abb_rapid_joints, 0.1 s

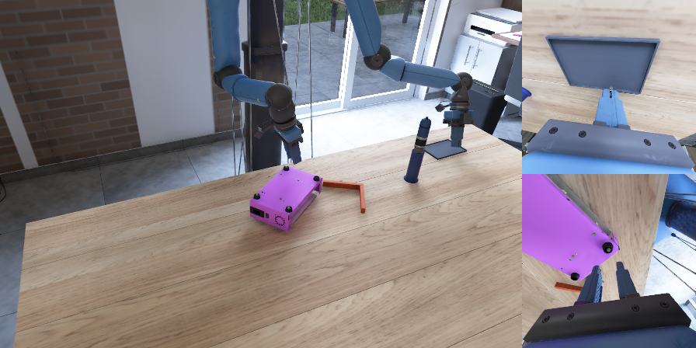R joints -10 -6 110 16 -102 -80, 389 -104 872, -1 27 -96, -100 -5 -1, 28. L joints 56 18 66 25 -79 -67, 424 555 800, 39 -16 -91, 15 98 -11, 2. Torso joints 745. Base. Camera 1356 -606 1547, -77 31 -56, 37 93 0
T_ROB_R: MoveAbsJ [-9.6,-6.1,110.5,15.6,-101.9,-79.5], vmax, fine, tool0;
T_ROB_R: g_MoveTo 27.9;
T_ROB_L: MoveAbsJ [55.6,17.5,66.2,25.1,-79.3,-66.7], vmax, fine, tool0;
T_ROB_L: g_MoveTo 2.1;
Set_torso [745.1];
Set_base [0.0,0.0,0.0];

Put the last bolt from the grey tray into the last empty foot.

T_ROB_R: MoveAbsJ [-15.0,-3.2,108.6,15.9,-102.7,-76.4], vmax, fine, tool0;
T_ROB_R: g_MoveTo 17.4;
T_ROB_L: MoveAbsJ [52.2,13.5,72.5,25.3,-84.5,-47.5], vmax, fine, tool0;
T_ROB_L: g_MoveTo 3.1;
